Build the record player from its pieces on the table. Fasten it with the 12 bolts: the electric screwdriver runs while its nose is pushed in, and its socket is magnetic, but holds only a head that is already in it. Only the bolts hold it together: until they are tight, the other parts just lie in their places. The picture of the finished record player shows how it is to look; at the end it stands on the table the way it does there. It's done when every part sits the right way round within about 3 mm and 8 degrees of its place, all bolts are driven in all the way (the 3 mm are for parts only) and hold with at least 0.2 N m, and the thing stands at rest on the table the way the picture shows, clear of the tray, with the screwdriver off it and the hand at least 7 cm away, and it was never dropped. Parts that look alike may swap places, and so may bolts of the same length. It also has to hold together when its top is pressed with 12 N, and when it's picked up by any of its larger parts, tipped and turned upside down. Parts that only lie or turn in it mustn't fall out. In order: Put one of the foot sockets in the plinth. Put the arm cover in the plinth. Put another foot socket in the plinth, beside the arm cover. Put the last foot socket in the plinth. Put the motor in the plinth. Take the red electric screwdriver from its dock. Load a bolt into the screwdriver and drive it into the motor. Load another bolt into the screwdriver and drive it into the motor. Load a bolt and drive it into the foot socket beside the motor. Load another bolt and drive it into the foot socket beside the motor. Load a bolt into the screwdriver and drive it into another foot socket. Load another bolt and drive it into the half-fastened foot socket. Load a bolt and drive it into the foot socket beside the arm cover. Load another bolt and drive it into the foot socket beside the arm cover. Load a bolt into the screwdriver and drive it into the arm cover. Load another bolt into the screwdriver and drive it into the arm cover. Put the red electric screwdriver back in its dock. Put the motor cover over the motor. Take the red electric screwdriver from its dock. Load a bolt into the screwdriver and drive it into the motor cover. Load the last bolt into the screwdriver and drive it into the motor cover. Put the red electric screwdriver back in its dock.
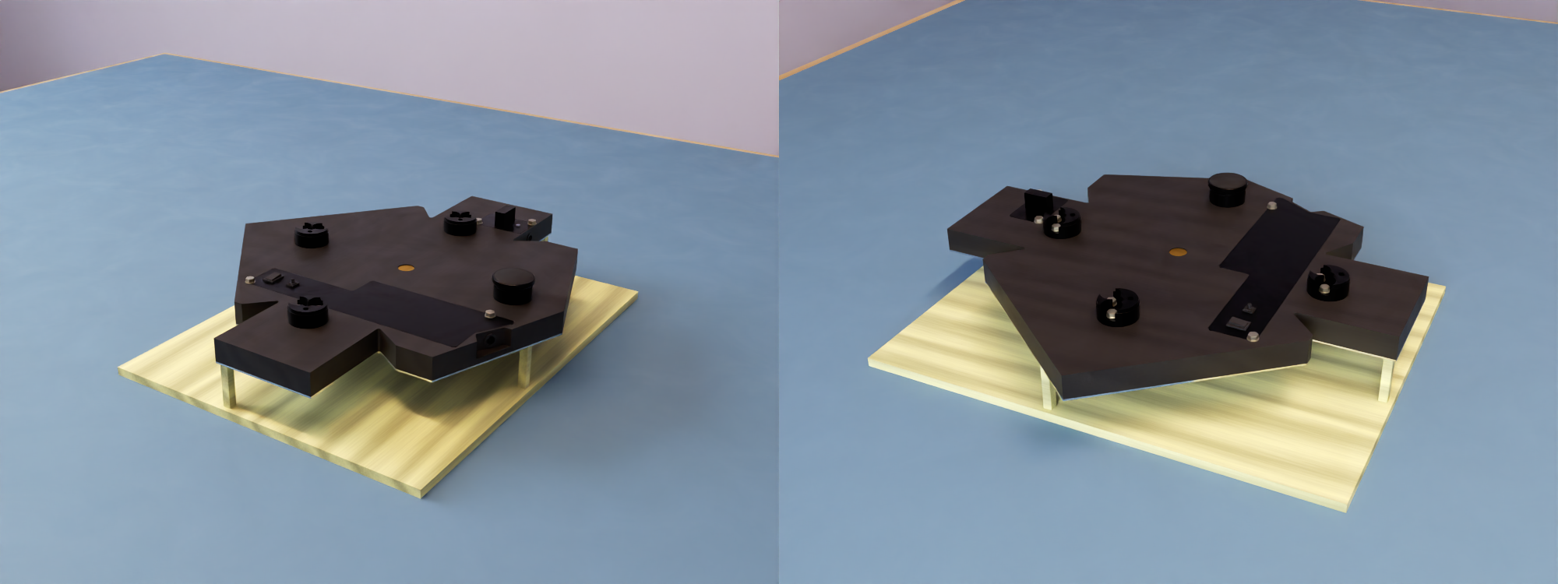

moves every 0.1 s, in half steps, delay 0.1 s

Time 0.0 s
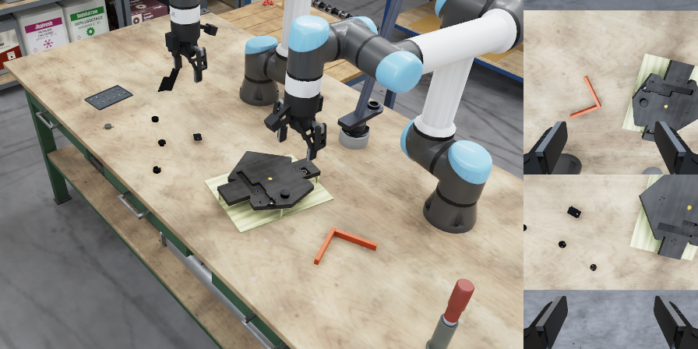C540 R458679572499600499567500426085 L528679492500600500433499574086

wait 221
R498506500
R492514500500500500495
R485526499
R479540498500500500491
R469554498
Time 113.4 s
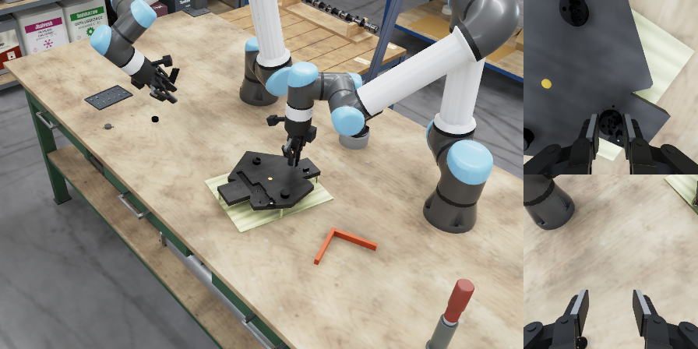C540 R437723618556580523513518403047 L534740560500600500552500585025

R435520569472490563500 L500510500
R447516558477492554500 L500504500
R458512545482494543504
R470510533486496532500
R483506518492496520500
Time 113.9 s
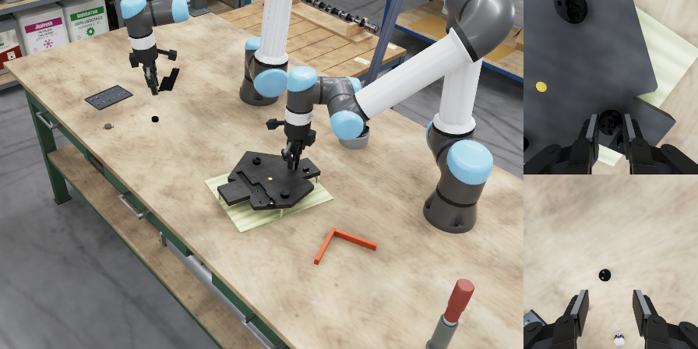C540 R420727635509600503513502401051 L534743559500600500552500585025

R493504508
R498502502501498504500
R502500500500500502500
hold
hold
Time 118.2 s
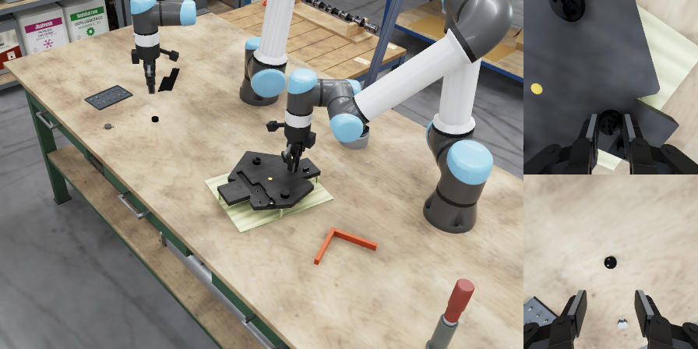C540 R418728638499600500515500401051 L535745559500600500552500585025

hold
hold
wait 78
R500504500500492500500
R500510500500484500500
R500518500500470500500
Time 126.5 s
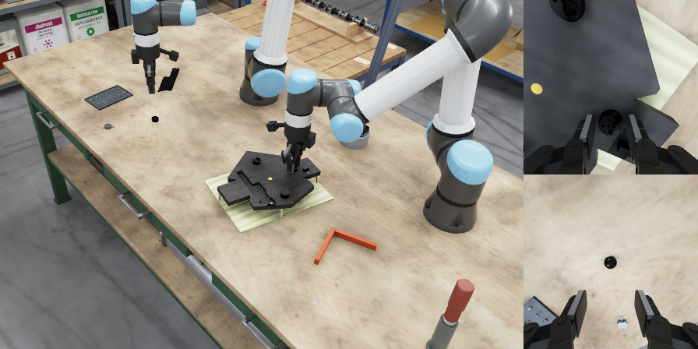C540 R418729638499600500517500401051 L535745559500600500552500585034

R498524500500456500495
R498532500500442500500
R500538500500432500500
R502538500500428500500
R500536500500426500500
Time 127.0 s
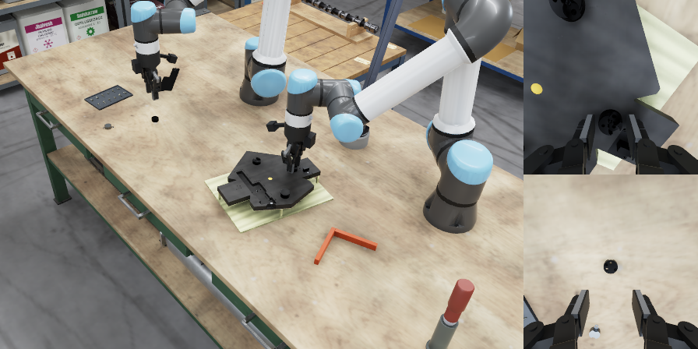C540 R418736638500600500558500419046 L535745559500600500552500585034

R500538500498426500500
R500540500498428500500
R500540500500432502500
R502540500500438502500
R502536500500454500500
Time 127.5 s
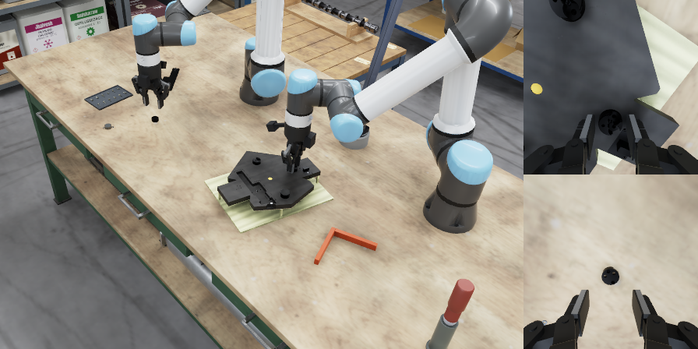C540 R418746638500600500596500473046 L535745559500600500552500585034

R500534500500468500492
R500530500500482500500
R500528500500492500500
R500522502
R500516502
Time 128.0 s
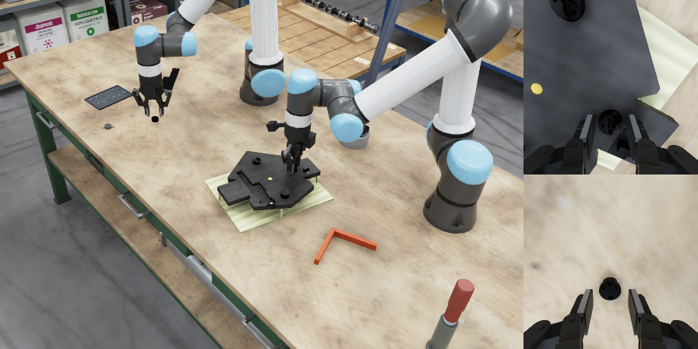C540 R418755638501600500600499500038 L535745559500600500552500585034

R498510500
R500508500
hold
R500500500
hold
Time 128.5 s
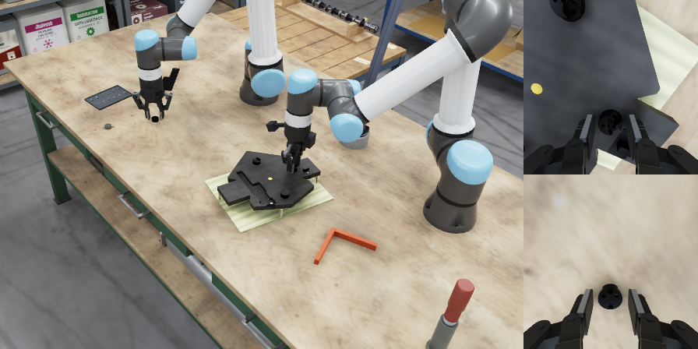C540 R418758638500600500600500500038 L535745559500600500552500585034

hold
hold
hold
hold
hold
hold
hold
hold
R500500500500500500462
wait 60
R500496500 L500498500
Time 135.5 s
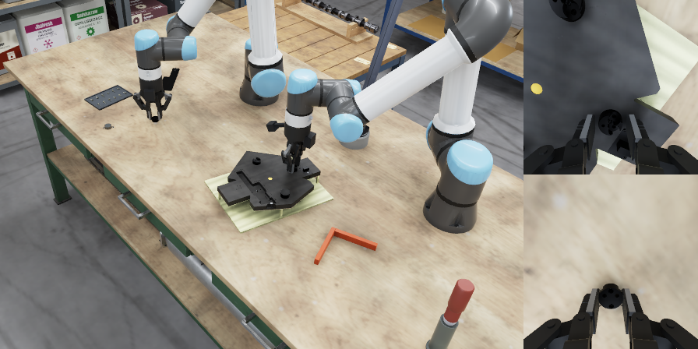C540 R418758638500600500600500500025 L535745559500600500552500585034

R500492500 L500492498
R500480500 L498480498500500502500
R502468498 L496468499501500504500
R508456488499498494500 L489456498499498513500
R518450478499496488500 L480450494497496525500
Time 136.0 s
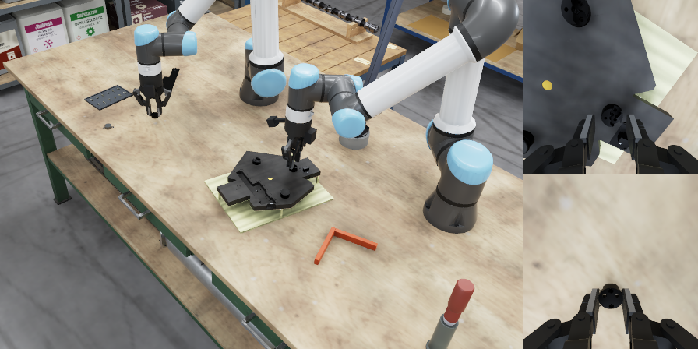C540 R418753638501600500600499500025 L534740559497600500552501585034

R528448466498494480500 L468444492496494538500
R536448456497494474500 L457438489496494550500
R545454442495492466500 L446440487494492560500
R555462429493488458500 L439444484494490569500
R564468423493486455500 L435446483493490575500
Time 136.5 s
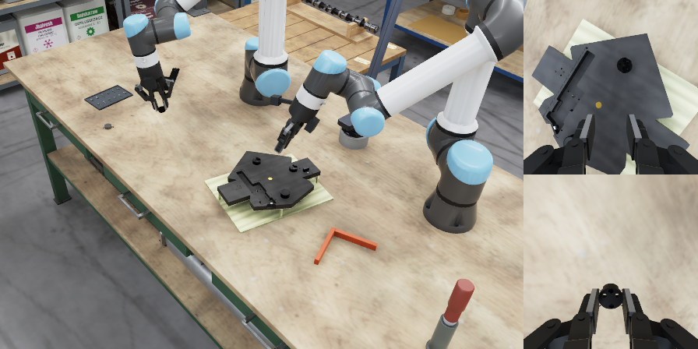C540 R427740626522598498597478507025 L523724556456590495541525588034

R565468421492488453500 L433444483492490577500
R563468421492488453500 L437444483491488575500
R561468420492488451500 L441446484493490573500
R559468422492488453500 L450456488495492564500
R560468424492488451500 L457466489495492554504
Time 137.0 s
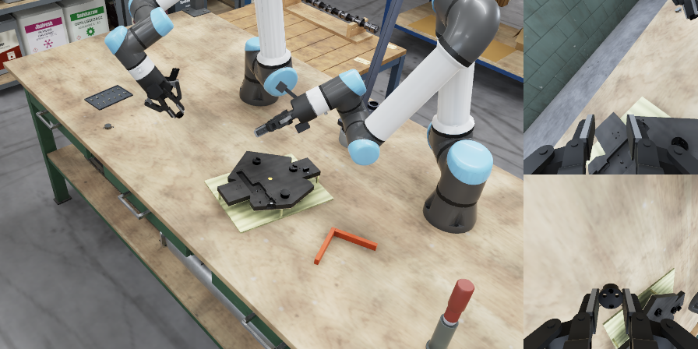C540 R444731605559581497579443521025 L507709552411544485508547588034

R560468426490488453500 L469476490496494540500
R562468424492488453500 L478486494496496529500
R561468422492488453500 L489492496497498517500
R561466422492488451500
R561466422492488451500 L498500500
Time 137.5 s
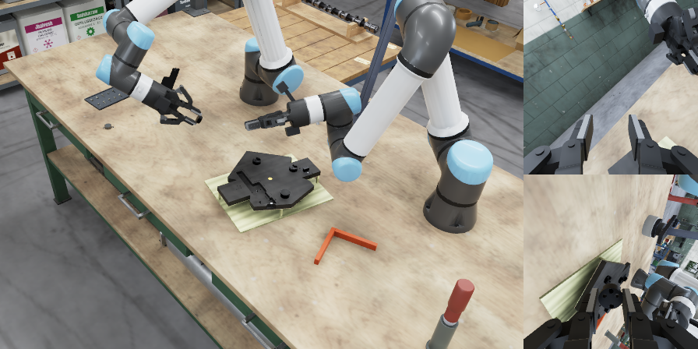C540 R461722584586551502547418534025 L501703550404518480491549587038

R561468422494488452500
R559470422494488452500
R561468420492488451500
R557468423492488453500
R554470425494488454500
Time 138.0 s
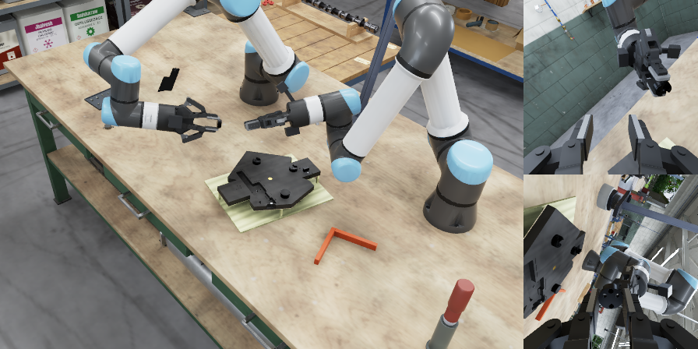C540 R477712564599513511507410543025 L501704550404518480491549587038

R546476435496490460500
R540480447497494466500
R527486462499496474500
R517492474498498482500
R509498486500498490500
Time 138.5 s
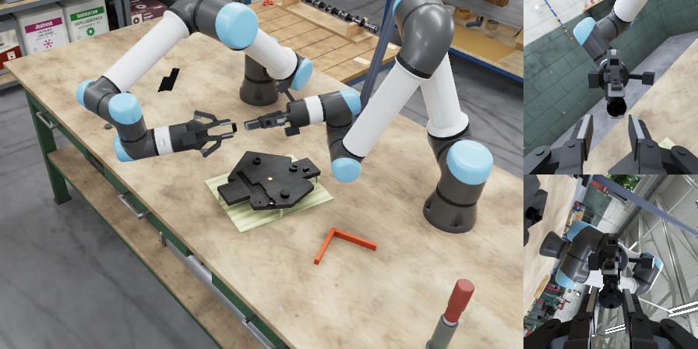C540 R487706550597485520478414546025 L501704550404518480491549587038

hold
R502500500500500498500
R500500500
hold
hold
hold
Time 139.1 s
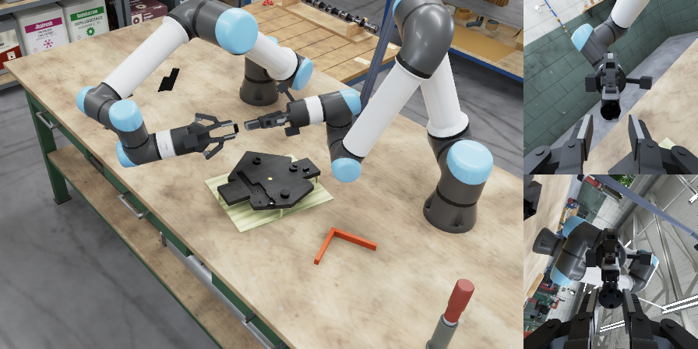C540 R488706548596482520475415546025 L501704550404518480491549587038

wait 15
L498500500
L496500499
L491500498
L487502499
L483502497
L481502498
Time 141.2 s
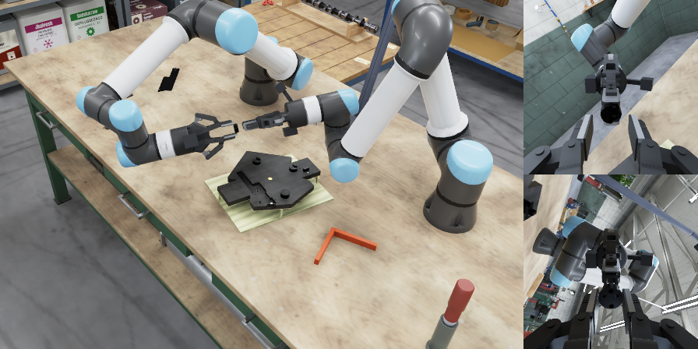C540 R488706548596482520475415546025 L499704550404518480491549587038

L481502498498500500500
L485502497
L489502496
L493502497
hold
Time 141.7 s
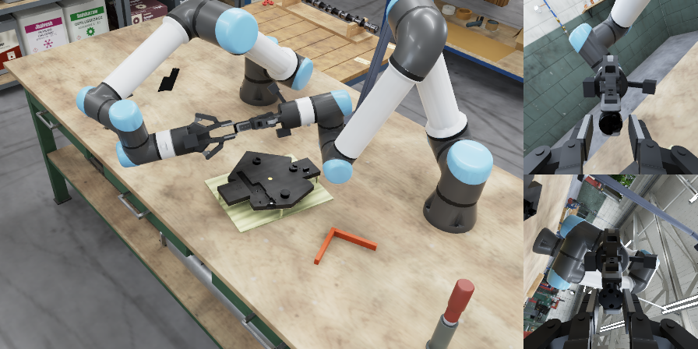C540 R488706548596482520475415546025 L494704549404518480491550586038

L498500500
hold
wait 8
L500500500500500500462
hold
hold
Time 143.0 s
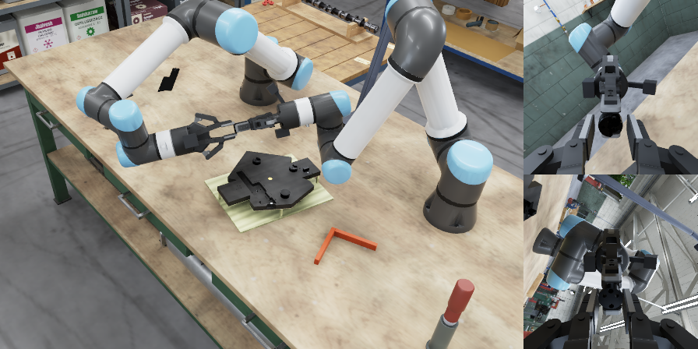C540 R488706548596482520475415546025 L494704549404518480491550586025

hold
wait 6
R500500500500500500515
R500500500500500500513
hold
hold
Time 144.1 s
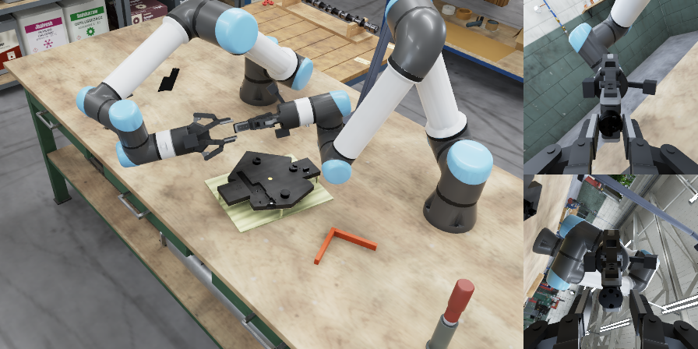C540 R488706548596482520475415546037 L494704549404518480491550586025

hold
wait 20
R496502499 L504500501
R487504499502502502500 L506502501501502496500
R476506501505504503500 L505510497501502485500
R463506510508508507500 L505518493503502475500
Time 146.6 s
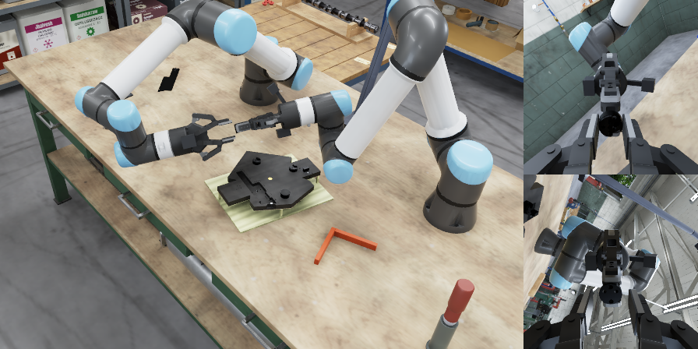C540 R487706548597483519475414545038 L495705549404519481492550587025

R449508521513512512500 L504528491504504460500
R439510529518518519500 L501538487505508448500
R429514539525524523500 L500548480507508435500
R422516549530530528500 L499554476509510425500
R420518556533532532500 L499558474510510420500
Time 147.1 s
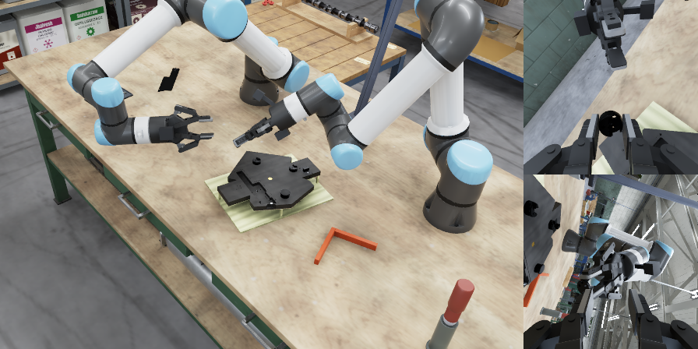C540 R470710556600495501495405532038 L494715545421560487519544588025

R421516560534532534504 L501558475508510421500
R419516562534534534500 L501554477508510421500
R419516560534534534500 L501550477507508427500
R419518562536534535500 L502550481507506437500
R419518562536532535500 L501548485506506452500
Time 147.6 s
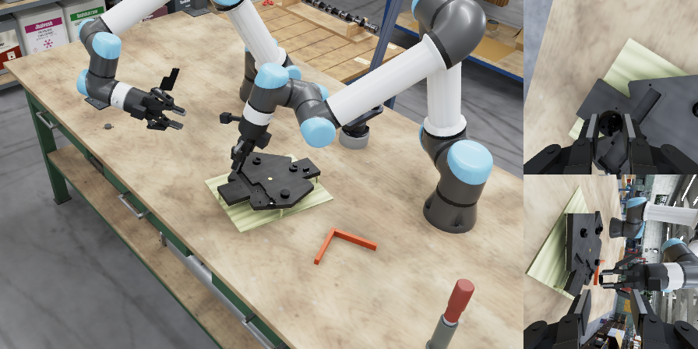C540 R448714572592527473527404496042 L494731539477597497547513587025

R419516560536532535500 L500544490503504467500
R417516560536534535500 L501542494501502477500
R415514565536534535500 L502534498
R415514565536532535504 L502526500
R415514563536532535500 L502518502500500500500
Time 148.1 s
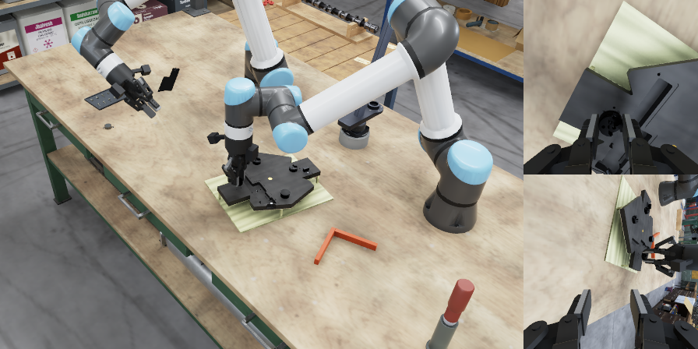C540 R426719589568563463546423455042 L494741537500600500551500586025

R417516560536532535500 L500510502
R415518563536534535500 L498504500
R415518565536534535500
R414516567538534535500
R415514563538532533500
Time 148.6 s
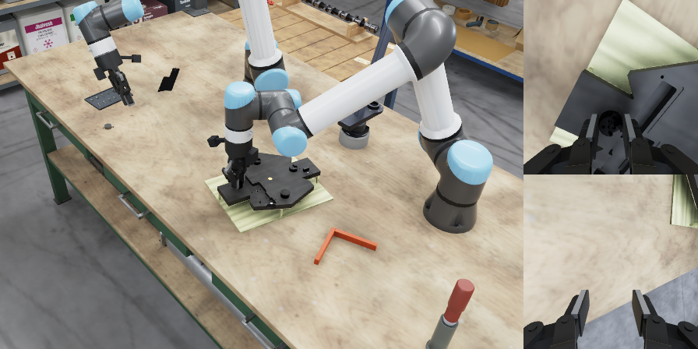C540 R405723605538587470544454423046 L494743537500600500551500586025

R419516562536530533500
R424516559533528532500
R435512550528524527500
R449510537523520520505
R464508524517514515500
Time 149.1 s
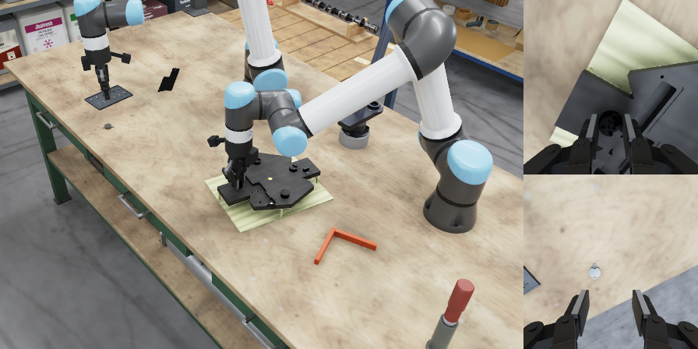C540 R383727622506600493525492404046 L494743537500600500551500586025

R478504513512506510500
R489502504
R496502501503500504500
hold
hold
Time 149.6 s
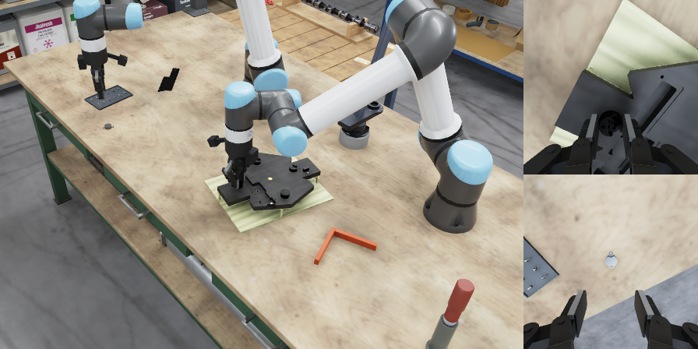C540 R379728625499600500520500402051 L494743537500600500551500586025

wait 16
L500502500
L500504500
L500504500
L500504500
L502506500
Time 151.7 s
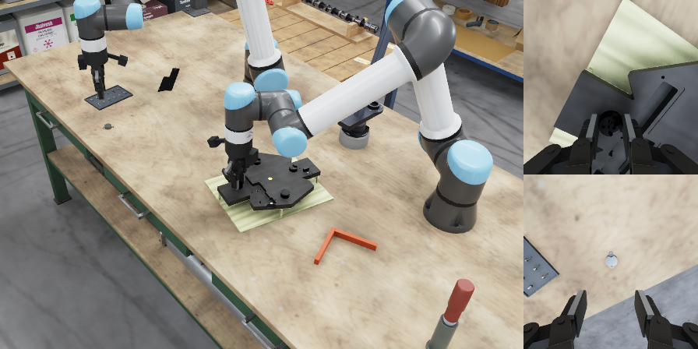C540 R379728625499600500520500402051 L494744537500600500551500586025

hold
L500502498
hold
L500502500
hold
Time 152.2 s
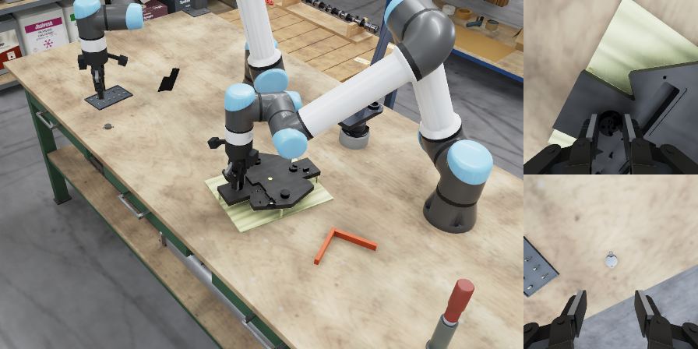C540 R379728625499600500520500402051 L494745537500600500551500586025

L500502500
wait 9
L500500500500500500515
L500500500500500500509
hold
L500500500
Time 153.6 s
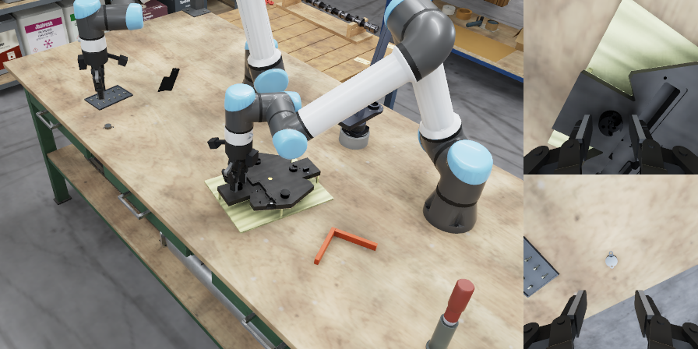C540 R379728625499600500520500402051 L494745537500600500551500586040

hold
hold
hold
hold
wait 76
R500504498501498496500
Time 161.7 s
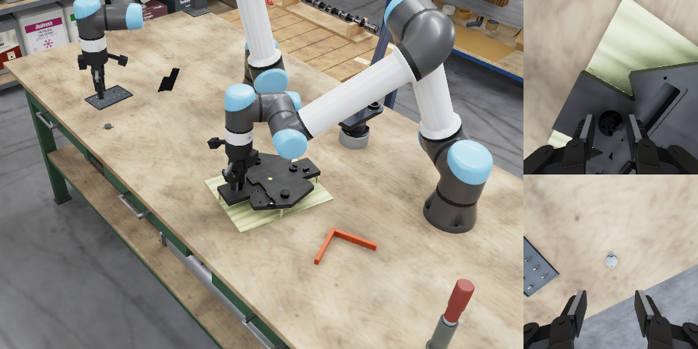C540 R379728625499600500520500402051 L494745537500600500551500586034

R498510498506494491500
R498522498510486481495
R502534498516476468500
R502548500522468457490
R502556498526462450500
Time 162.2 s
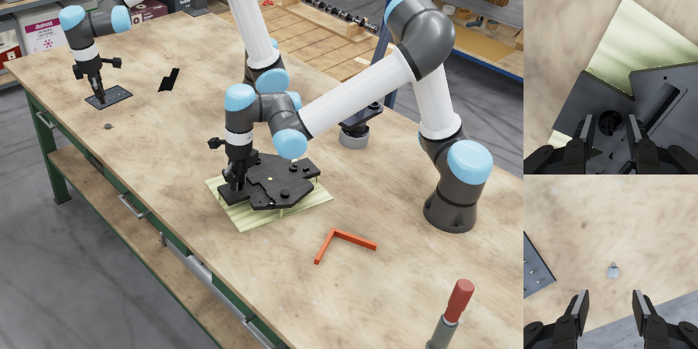C540 R379734625517598510534504406040 L494745537500600500551500586034

R502558498530460447500
R502558498530462447500
R500554498525468454500
R498548498517476466500
R498542500512482477493
